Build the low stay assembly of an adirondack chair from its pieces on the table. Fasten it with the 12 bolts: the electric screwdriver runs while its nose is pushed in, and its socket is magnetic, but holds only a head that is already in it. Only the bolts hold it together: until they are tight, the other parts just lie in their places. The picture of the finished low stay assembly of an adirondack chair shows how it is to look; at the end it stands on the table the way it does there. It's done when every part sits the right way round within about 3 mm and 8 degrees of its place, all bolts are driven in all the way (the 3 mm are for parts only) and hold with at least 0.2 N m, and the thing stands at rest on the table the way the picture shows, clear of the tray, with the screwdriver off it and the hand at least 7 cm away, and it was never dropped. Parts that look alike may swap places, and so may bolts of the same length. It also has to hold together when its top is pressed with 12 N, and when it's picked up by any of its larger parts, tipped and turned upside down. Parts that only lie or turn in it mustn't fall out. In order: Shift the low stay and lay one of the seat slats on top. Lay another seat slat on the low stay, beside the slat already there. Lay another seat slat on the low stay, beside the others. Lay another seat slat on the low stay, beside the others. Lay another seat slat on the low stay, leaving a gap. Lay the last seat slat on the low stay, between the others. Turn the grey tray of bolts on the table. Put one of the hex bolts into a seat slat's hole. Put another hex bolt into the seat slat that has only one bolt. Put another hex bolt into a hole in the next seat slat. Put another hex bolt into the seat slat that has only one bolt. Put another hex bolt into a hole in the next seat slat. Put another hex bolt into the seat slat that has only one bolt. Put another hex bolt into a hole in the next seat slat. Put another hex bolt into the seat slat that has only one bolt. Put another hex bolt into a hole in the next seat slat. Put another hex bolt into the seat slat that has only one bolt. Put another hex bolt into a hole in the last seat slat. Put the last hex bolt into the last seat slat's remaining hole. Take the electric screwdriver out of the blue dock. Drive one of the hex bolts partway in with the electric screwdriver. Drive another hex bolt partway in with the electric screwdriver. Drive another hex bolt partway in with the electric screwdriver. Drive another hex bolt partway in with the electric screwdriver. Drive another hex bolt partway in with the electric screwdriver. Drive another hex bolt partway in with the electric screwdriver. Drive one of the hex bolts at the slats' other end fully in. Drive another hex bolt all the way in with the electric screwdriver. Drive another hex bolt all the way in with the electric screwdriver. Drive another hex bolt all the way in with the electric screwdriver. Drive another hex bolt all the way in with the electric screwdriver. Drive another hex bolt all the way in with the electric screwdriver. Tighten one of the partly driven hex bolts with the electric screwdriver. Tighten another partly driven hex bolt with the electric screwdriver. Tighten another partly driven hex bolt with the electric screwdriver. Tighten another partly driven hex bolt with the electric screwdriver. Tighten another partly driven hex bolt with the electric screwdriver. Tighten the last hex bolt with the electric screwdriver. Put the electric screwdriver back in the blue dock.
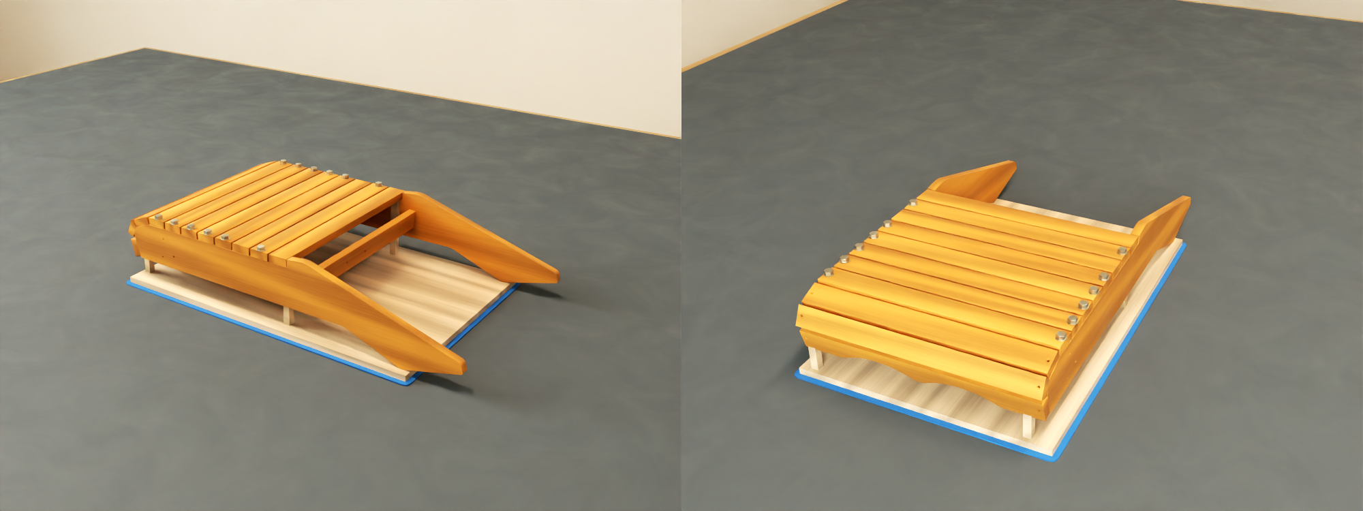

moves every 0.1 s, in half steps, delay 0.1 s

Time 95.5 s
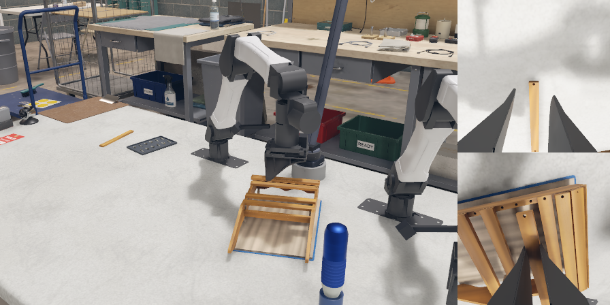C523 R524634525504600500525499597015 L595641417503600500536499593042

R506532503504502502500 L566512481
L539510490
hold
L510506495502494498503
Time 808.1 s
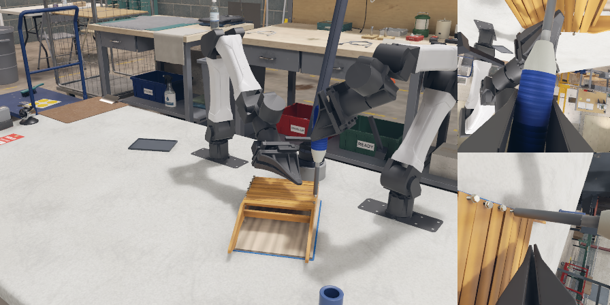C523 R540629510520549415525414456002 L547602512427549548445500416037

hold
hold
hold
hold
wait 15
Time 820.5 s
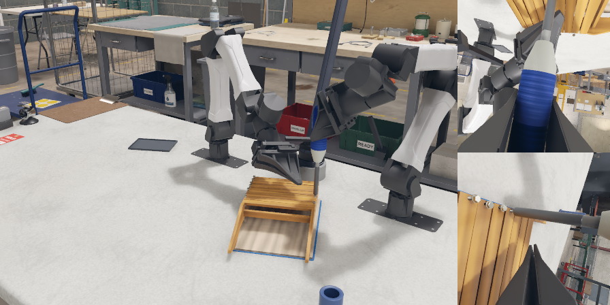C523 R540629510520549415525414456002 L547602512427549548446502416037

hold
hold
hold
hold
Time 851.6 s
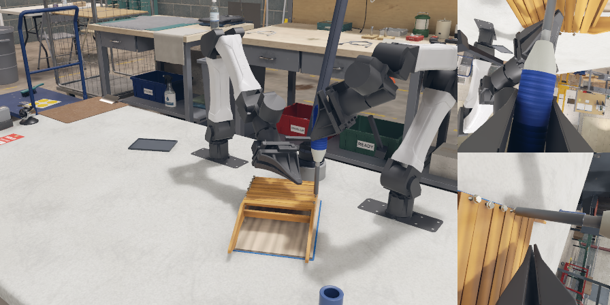C523 R540629511520549415525414456002 L547601512427549547446500416037

L493462507496504519500
L488468505501502514500
hold
L486468503499504514500
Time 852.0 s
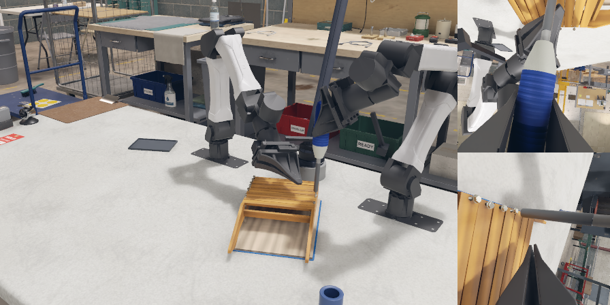C523 R540629511520549415525414456002 L548599513425548546446497416037

L486468501494506517500
L484468500492508519500
hold
L484468500492508519500
hold
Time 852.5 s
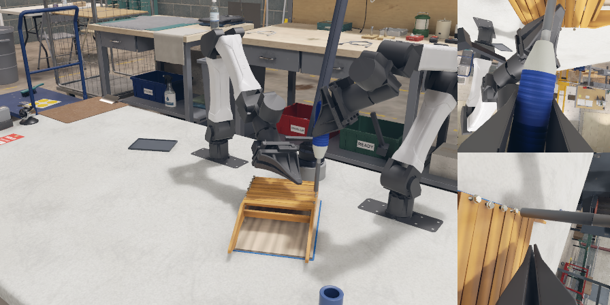C523 R540629511520549415525414456002 L548599513425548546446497416037

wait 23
L484470502496506517500
L484474502499506514500
L482480500501504510500
L480484498503504508500
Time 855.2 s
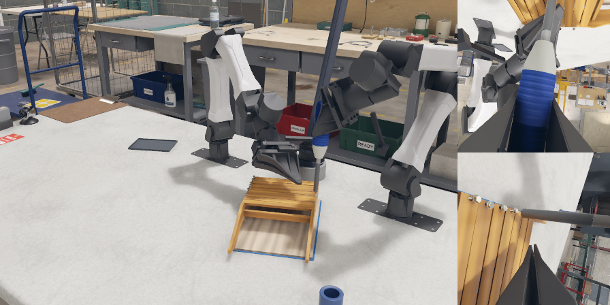C523 R540629511520549415525414456002 L548599513425548546446497416037

L479488496505504506500
L481490496504504504500
L482488498
hold
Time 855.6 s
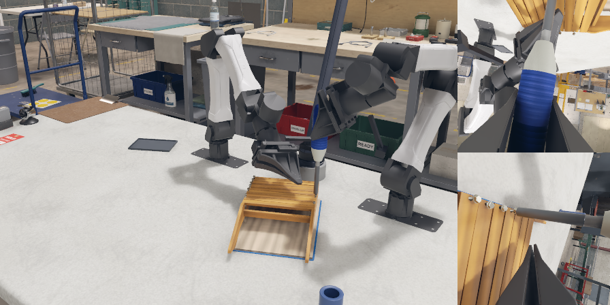C523 R540629511520549415525414456002 L547601512427549548446501416037

hold
L488478501
hold
hold
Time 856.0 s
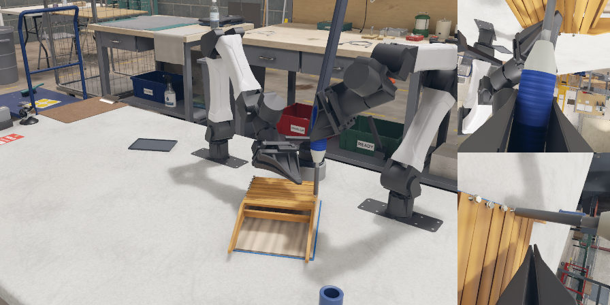C523 R540629511520549415525414456002 L547601512427549548446502416037

hold
hold
hold
hold
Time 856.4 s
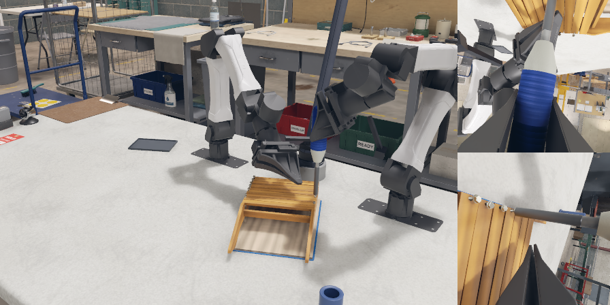C523 R540629511520549415525414456002 L547601512427549548446502416037

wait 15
L488480503499504510500
L490482503501504508500
L492486505503504506500
L493486507501506506500
L491486509501508508500
L491486511
hold
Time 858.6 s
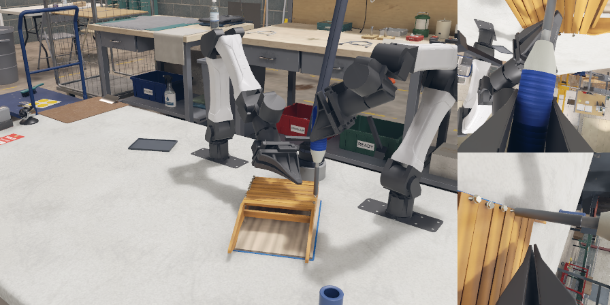C523 R540629511520549415525414456002 L547602512428549548446502416037

hold
L491486511
hold
L493486511
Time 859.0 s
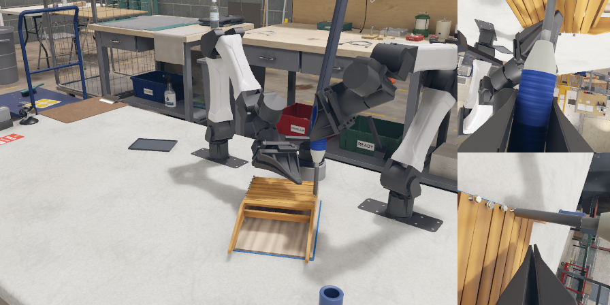C523 R540629511520549415525414456002 L547601512428549548445502416037

L493486511
hold
L493488507503504506500
L492488503503502506500
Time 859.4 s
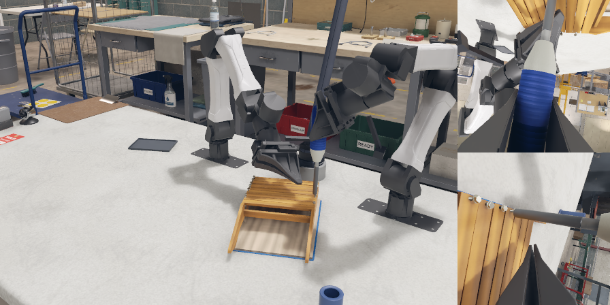C523 R540629511520549415525414456002 L547601513428549549444502417037

hold
hold
hold
hold
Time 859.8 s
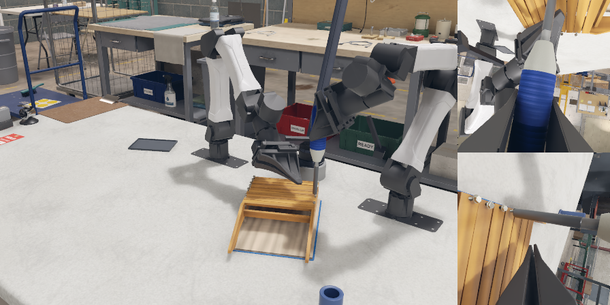C523 R540629511520549415525414456002 L547601513428549549444502417037

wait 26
L494480505499502510500
L495464509496504519500
L497454510492504523500
L497452510490504525500
L497454508
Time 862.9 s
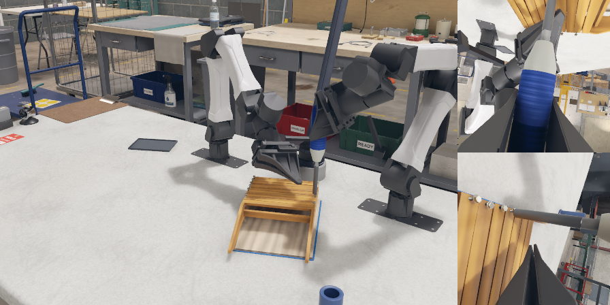C523 R540629511520549415525414456002 L547601513428549549445501417037

L492460503492504521500
L490466499494504519500
L488468497
L488470497496502517500
L490470497499500514500
L490470499501498512500
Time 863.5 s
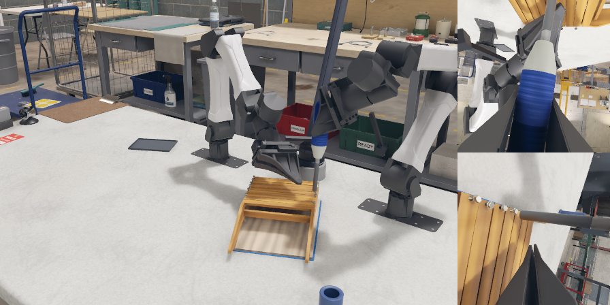C523 R540629511520549415525414456002 L548599513426548547445496417037

hold
L490472497503500512500
L485478495503500510500
L483482492505500508500
